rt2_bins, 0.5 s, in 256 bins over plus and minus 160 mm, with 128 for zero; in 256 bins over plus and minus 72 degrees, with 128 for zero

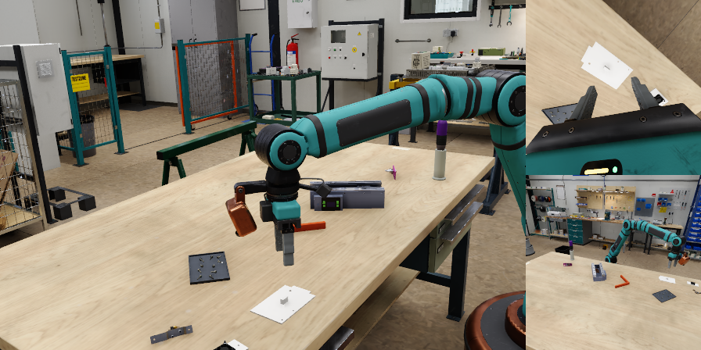R 616 627 893, -1 1 -100, -62 79 2, 62. Base. Camera 205 1479 1361, 45 -84 -30, -89 -46 -5

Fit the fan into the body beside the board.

0 123 212 120 128 129 157 111 128 128 128
